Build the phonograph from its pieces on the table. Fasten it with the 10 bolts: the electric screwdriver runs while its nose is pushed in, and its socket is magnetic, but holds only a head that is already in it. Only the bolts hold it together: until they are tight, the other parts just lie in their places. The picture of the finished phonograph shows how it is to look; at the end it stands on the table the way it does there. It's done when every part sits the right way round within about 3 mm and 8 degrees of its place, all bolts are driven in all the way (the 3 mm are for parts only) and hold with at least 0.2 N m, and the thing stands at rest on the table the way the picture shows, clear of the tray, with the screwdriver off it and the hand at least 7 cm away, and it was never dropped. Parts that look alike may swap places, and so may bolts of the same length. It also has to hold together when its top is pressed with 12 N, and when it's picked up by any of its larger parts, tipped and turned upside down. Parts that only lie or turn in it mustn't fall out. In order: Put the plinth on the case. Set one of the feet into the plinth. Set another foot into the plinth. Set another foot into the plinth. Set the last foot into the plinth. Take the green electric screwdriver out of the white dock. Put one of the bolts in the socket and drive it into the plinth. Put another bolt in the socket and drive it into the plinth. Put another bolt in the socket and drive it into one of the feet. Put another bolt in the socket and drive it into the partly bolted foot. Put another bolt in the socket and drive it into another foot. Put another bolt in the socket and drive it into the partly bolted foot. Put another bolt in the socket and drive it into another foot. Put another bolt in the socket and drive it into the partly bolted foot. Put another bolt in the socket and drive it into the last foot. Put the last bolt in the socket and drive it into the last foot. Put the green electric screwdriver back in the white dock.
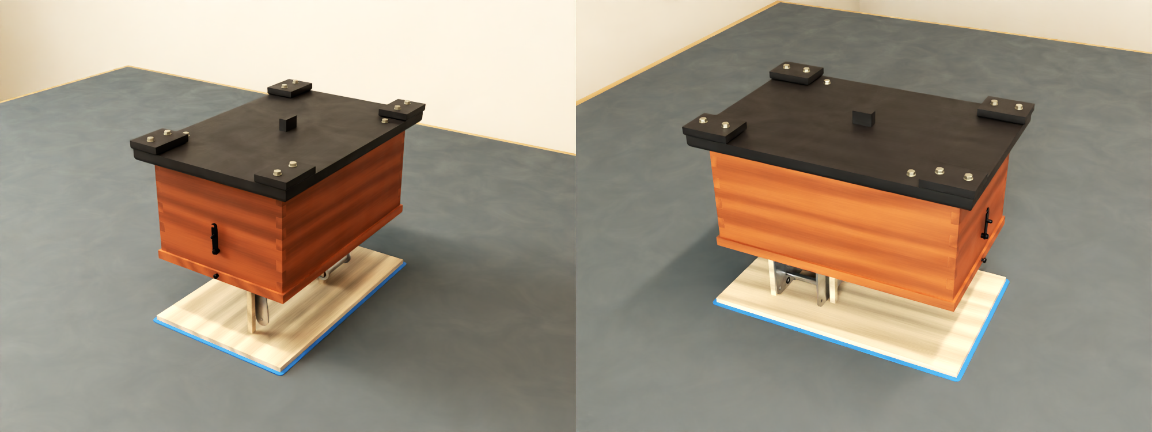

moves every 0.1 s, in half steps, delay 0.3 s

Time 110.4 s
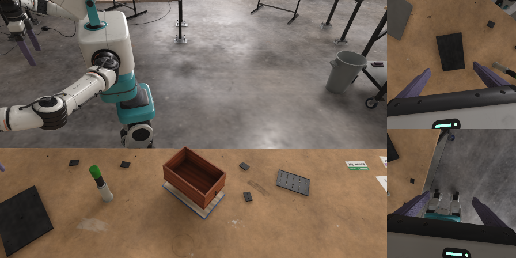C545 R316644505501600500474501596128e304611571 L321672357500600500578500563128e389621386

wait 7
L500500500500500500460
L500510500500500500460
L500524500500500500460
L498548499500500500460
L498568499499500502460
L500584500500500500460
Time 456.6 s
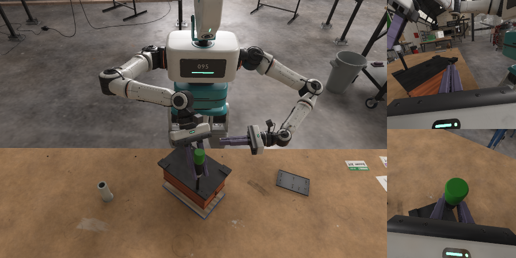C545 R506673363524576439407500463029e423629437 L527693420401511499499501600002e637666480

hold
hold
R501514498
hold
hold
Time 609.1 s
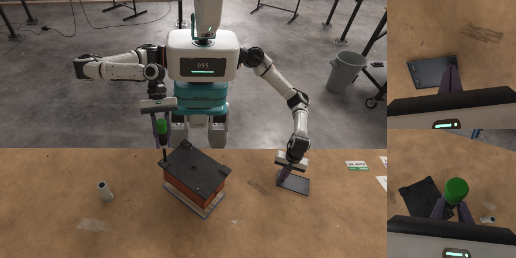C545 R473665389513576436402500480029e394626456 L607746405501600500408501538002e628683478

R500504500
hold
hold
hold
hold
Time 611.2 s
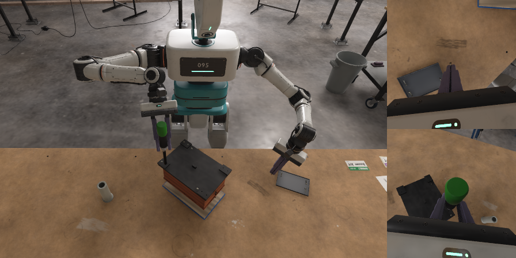C545 R473669389513575436402500480029e393628456 L591732408472596497422479559002e630681481

L406442518475534553500
L406442518473530552500
R500510500 L408442519468528553500
L408440519466524554500
L410438519464520552500e450558519
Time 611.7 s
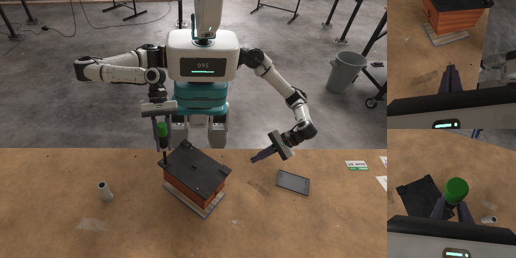C545 R473669389513576436402500480029e394628456 L564716413429571496462466586002e629687487

L412442518463518549500
R500510500 L417446517464514547500
L428456515473510539500
L442468511480508529500
L460484506489506515500
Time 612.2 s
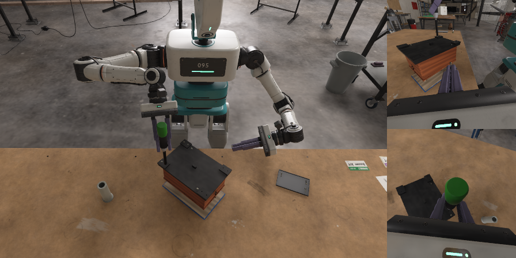C545 R473669389513576436402500480029e394628456 L540700419404529496493488599002e617701492

L476494503496502507500
L489498501
R498510499
hold
hold
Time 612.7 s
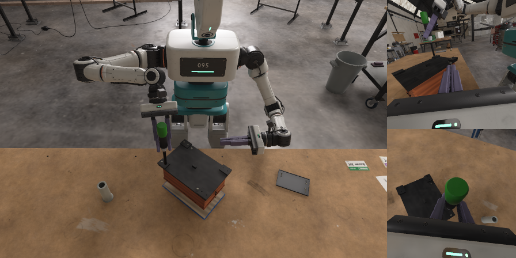C545 R473669389513576436402500480029e394628456 L528693421401510499499501600002e607708493

hold
hold
R500510500
hold
hold
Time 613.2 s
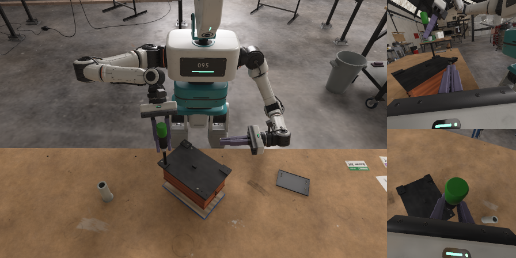C545 R473670389513576436402500480029e393629456 L528693421401510499499501600002e607708493

hold
R500510500
hold
hold
hold
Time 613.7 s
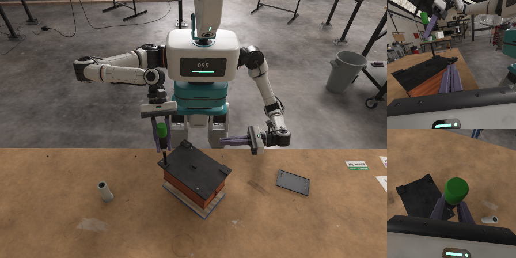C545 R473670389513576436402500480029e393629456 L528693421401510499499501600002e607708493

hold
hold
R500510500
hold
hold
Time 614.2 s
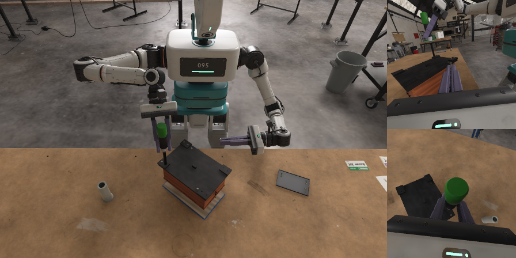C545 R473670389513576436402500480029e393629456 L528693421401510499499501600002e607708493

hold
hold
hold
R500510500
hold
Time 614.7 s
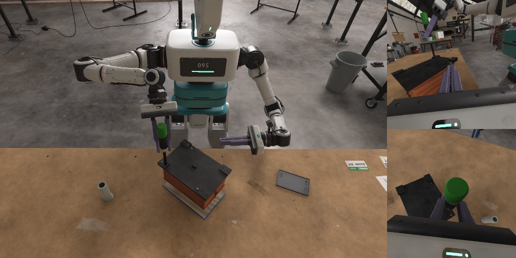C545 R473670389513576436402500480029e393629456 L528693421401510499499501600002e607708493

hold
hold
hold
hold
hold
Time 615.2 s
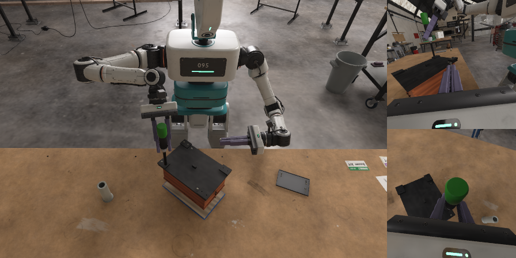C545 R473670389513576436402500480029e393629456 L528693421401510499499501600002e607708493

R500510500
hold
hold
hold
hold
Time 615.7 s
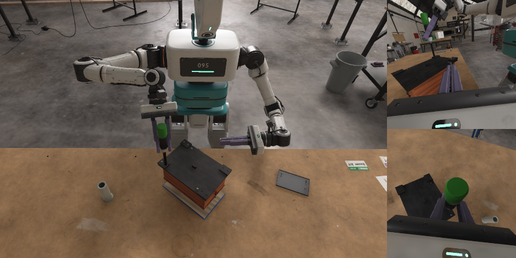C545 R473671389513576436402500480029e393629456 L528693421401510499499501600002e607708493

hold
hold
hold
hold
hold
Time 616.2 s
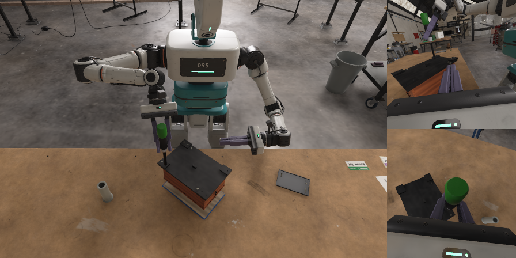C545 R473671389513576436402500480029e393629456 L528693421401510499499501600002e607708493

hold
R500510500
hold
hold
R500510500
hold
hold
hold
R500512500
hold
R500512500
hold
hold
R500512500
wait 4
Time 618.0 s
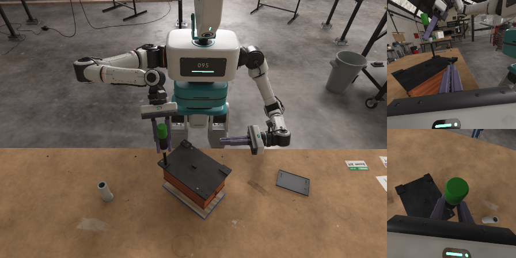C545 R473671389513575436402500480029e393629456 L528693421401510499499501600002e607708493

hold
R500512500
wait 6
R500510500
R500506500
R500498500
R500490500e501488503
R502478501
R507464504500498500500 L500500500
R524460512500494500500
R543466518500488500500
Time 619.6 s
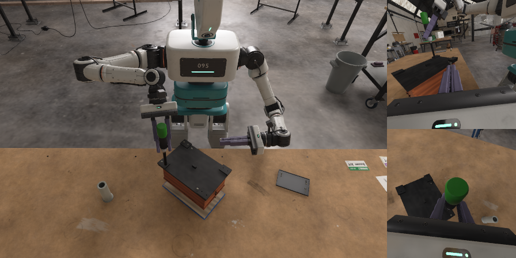C545 R473670389513576436402500480029e393628456 L528694420401510499499501600002e607708493

R567476528500482500500
R584482538500478500500
R593484543498476499500
R595486543498476499500
R595488543501476498500e550476470
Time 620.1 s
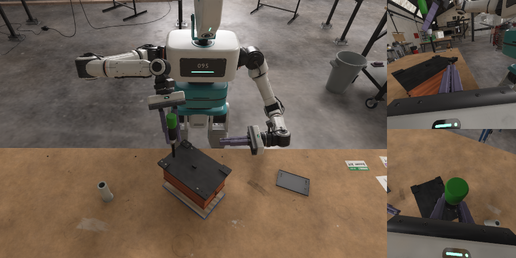C545 R484662394520576438405500470029e398624454 L528694420401510499499501600002e607709493

R597490544501474498500
R597488546500474500500
R597488546500474500500
R591488544500476500500
R581492541501480498500
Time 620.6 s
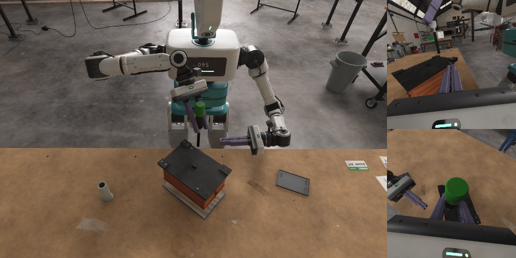C545 R510659406534576444414500449029e411618445 L528694420401510499499501600002e607708493

R564496531501484498500
R543502522500488500500
R522504511
R506504502
R500502500501498498500
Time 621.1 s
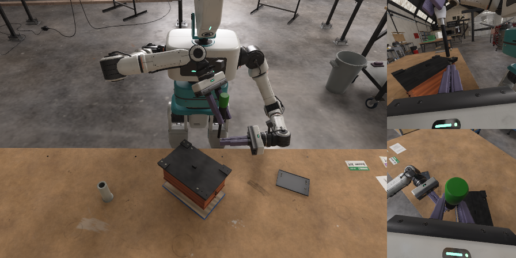C545 R531657417543576451425500434029e427615439 L528694420401510499499501600002e607708493

hold
hold
hold
hold
hold
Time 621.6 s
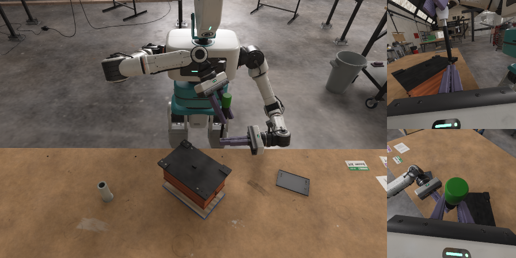C545 R533658418545576452426501432029e429615439 L528694420401510499499501600002e607708493

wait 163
R498502499
R498506499
R497508501
R499510502
R500510500
R500510500
R500508500
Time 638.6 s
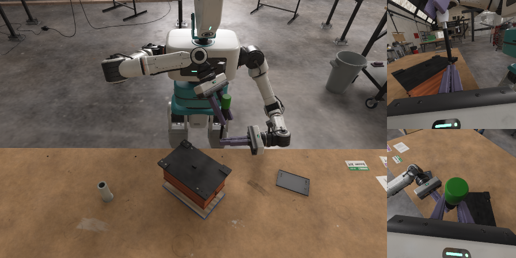C545 R532659418545576452426501432029e428616438 L528694420401510499499501600002e607708493

R500510500
R500512500
R499514502
R499514502
R500514500
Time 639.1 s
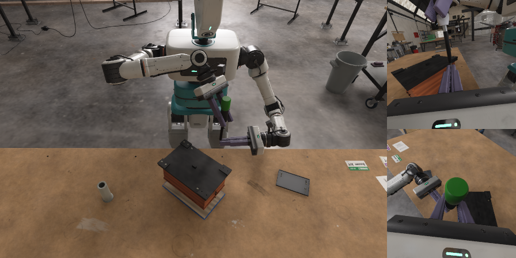C545 R532662417545576452426501432029e428617438 L528694420401511498499500600002e607708493

R500514500
L500492500499500502500
hold
hold
hold
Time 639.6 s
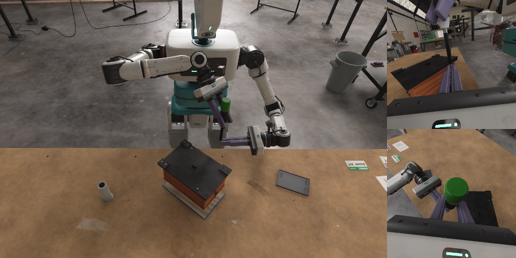C545 R532663417545576452427501432029e428618438 L528694420401511499499500600002e607708493

hold
hold
hold
R498508499
hold
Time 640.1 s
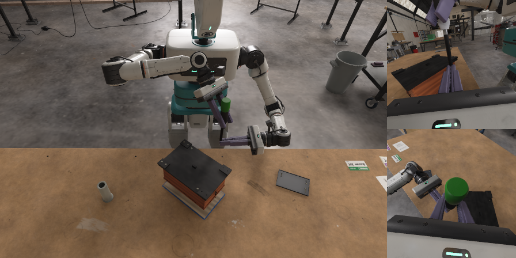C545 R532663417545575452427501432029e428618438 L528694420401512499499501600002e607708493

R496510501
hold
hold
hold
hold
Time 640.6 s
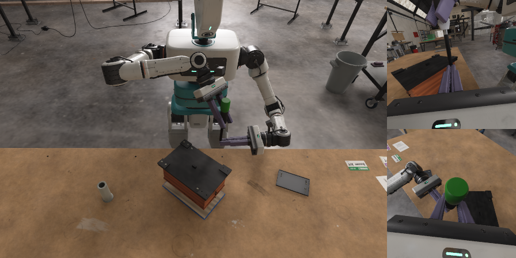C545 R532663417545575452427501432029e428619438 L528694420401512499499501600002e607708493

hold
hold
R500508500
hold
L497496501499500502515
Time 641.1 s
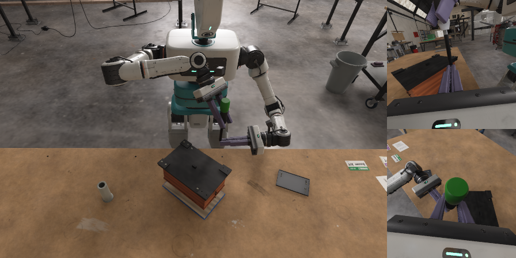C545 R532664417545575452427501432029e428619438 L528694420401512499499501600002e607707493

R498504499
R502498501
hold
L500504500
hold
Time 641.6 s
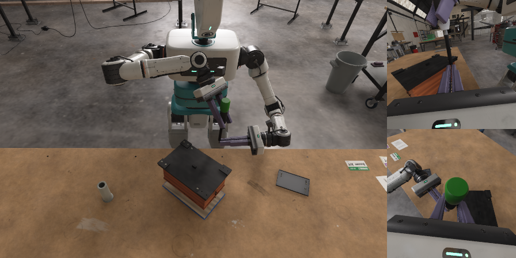C545 R532663418544576453427500432029e428618438 L528694420401512499499501600014e607707492

hold
hold
hold
hold
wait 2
R499498502
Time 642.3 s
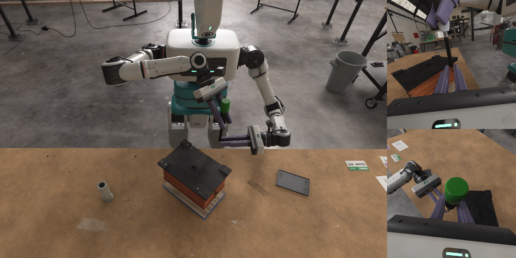C545 R532664417545576452426501432029e428619438 L528694420401511499499501600015e607708493

hold
hold
R500498500
hold
hold
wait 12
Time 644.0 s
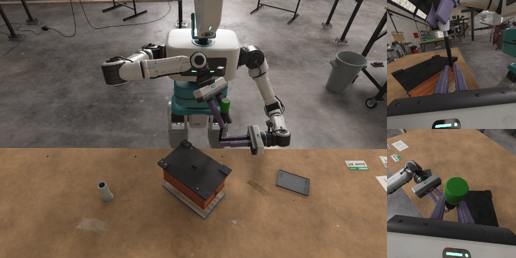C545 R532664417545576452426501432029e428619438 L528694420401511499499501600015e607708493

hold
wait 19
L502500501
L506502500
R501494498 L517504499
R500488494 L530504499
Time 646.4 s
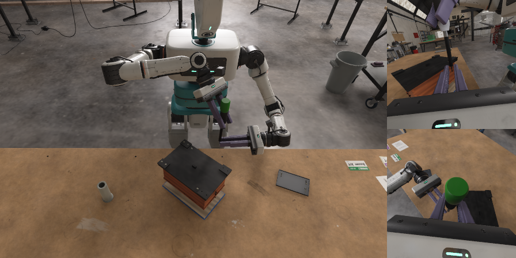C545 R532664417545576452426501432029e428619438 L528694420401511499499501600015e607708493

R500486481500502500500 L543508497504498495500
R502486461500506500500 L557516493511494485500
R505488441500508500500 L568524491521492475500e547472498
R504490422500510500500e513500498 L585534485528490465500
R502492410498512499500 L596540483532488458500
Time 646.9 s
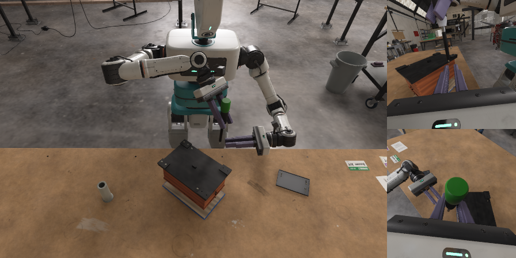C545 R532662414544576452426501433029e428618438 L535695420401514498498499600015e610706494

R500494414498512499500 L602544483534486452500
R501502427498510499500 L602546483535484450500
R500506448498506499500 L603546481534482452500
R500508466498504499500 L603546481532478452500
R500508485 L603546481529474450500
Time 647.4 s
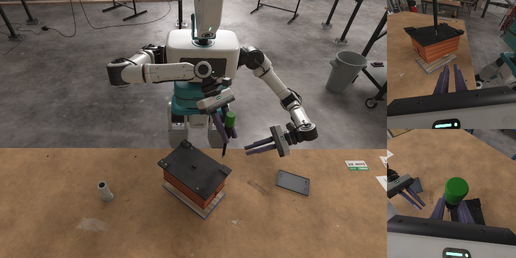C545 R533660393539576448419501441029e433619437 L560706416413549496481474595015e625694492

R501506498 L605544481525472449494
R499502502 L607542482522470450500e509470480
L607540482520466450500
L607538480516464451500
L609538481510464451500
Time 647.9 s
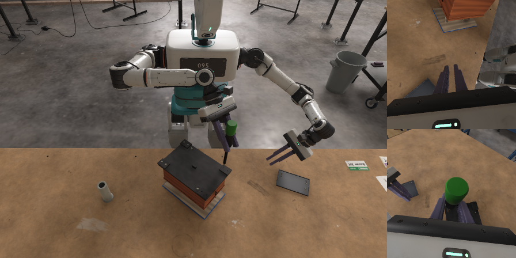C545 R534662387538576446418500443029e435621436 L589718411444583499447465577015e633679486

L609540483508464450500
L604540485505464451500
L597538487504466455500
L585538492502470461500
L561536492501478471500
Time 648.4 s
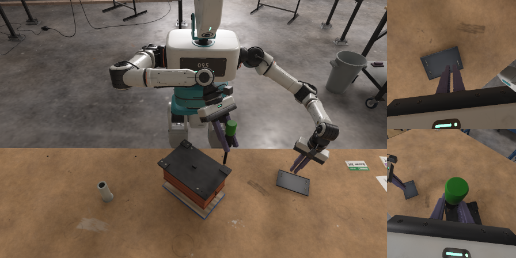C545 R533662386538576446418501443029e435621436 L619729407487599499413489549008e635674482

L538532493500488481500
L516524495
L503514499501498498500
L498508499
hold
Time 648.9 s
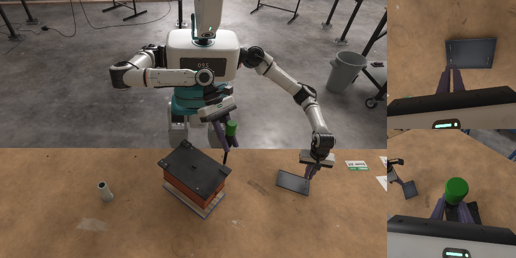C545 R533662386538576447418501443029e435621436 L636739405514599502405513530008e633674479

hold
hold
hold
hold
hold
hold
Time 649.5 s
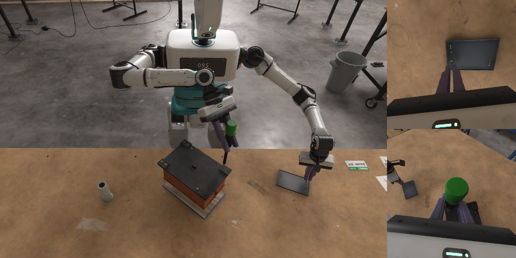C545 R533662386538576447418501443029e435621436 L636740405514599502405513529008e632675478

hold
hold
hold
hold
hold
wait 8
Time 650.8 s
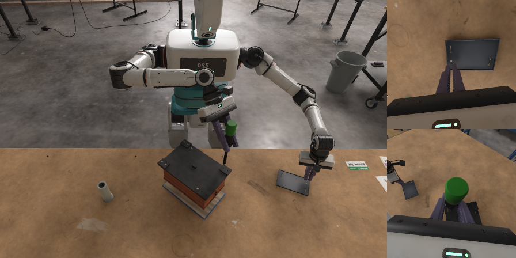C545 R533662386538576447418501443029e435621436 L636740405514599502405513529008e632675479

hold
hold
hold
hold
hold
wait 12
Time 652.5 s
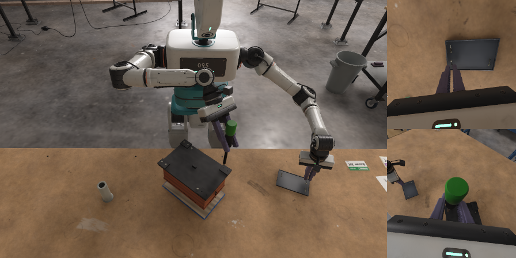C545 R533662386538576447418501443029e435621436 L636740405514599502405513529008e632675479

hold
hold
hold
hold
hold
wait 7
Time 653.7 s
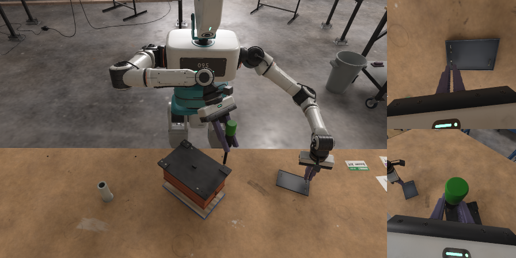C545 R533662386538576447418501443029e435621436 L636740405514599502405513529008e632675479

hold
hold
hold
hold
hold
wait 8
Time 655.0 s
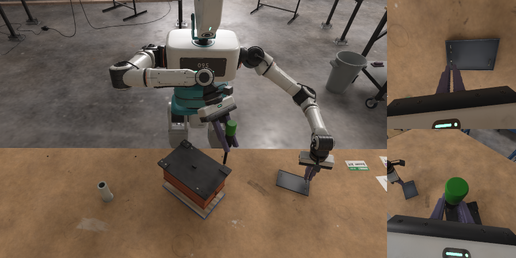C545 R533662386538576447418501443029e435621436 L636740405514599502405513529008e632675479

hold
hold
hold
hold
hold
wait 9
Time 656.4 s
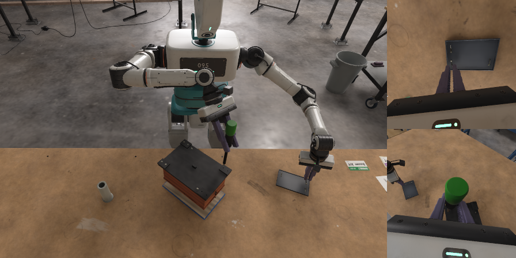C545 R533662386538576447418501443029e435621436 L636740405514599502405513529008e632675479

hold
hold
hold
hold
hold
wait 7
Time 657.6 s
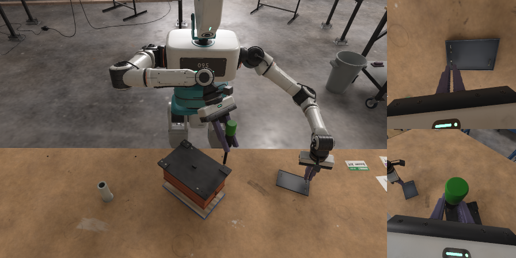C545 R533662386538576447418501443029e435621436 L636740405514599502405513529008e632675479

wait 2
R500502500 L499506502503502499500
R501506498 L501512503505506497500
R499510497 L501518503505506497500
R498510499 L502520501504504499500
R499508502 L500518500
R499506502 L498512499502502501503
R497506501 L499506502502502501503
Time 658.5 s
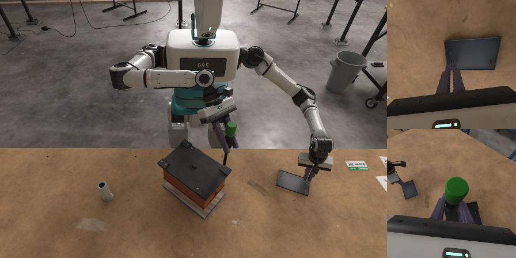C545 R533664386538576447418501443029e435622435 L636742405515599505406513532008e631676477

R498506499 L500502500500500500503
R498506499 L502502501500500500496
R500508500 L502502501500500500500
hold
hold
